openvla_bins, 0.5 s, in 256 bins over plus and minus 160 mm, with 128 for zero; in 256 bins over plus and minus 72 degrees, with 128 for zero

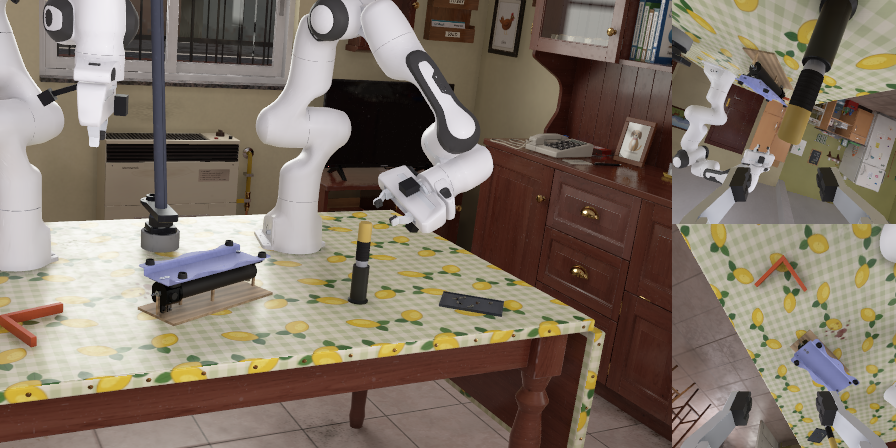R -448 -165 1586, -10 96 26, -11 -27 96, 55. L 118 -30 1945, -86 44 -26, 50 60 -63, 56. Camera 699, 9 -96 -27

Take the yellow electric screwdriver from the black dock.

128 128 128 128 128 128 176 134 187 144 84 134 137 179
